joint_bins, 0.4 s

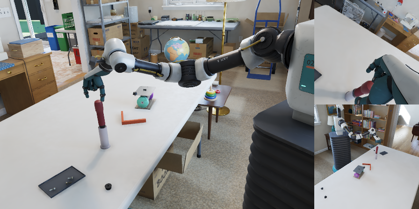R joints 28 58 83 27 -86 56, 465 -660 274, 11 4 -99, 42 -91 1, 43, tips 15 6 124, 15 86 126, 6 44 74, -10 40 66, -21 39 60. Torso joints 357. Base. Camera 806 277 682, -52 -74 -43, -81 59 -4

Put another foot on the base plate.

124 111 126 164 155 80 61 128 136 128 128 122 128 128 128 128 128 128 128 128 128 128 128 128 128 128
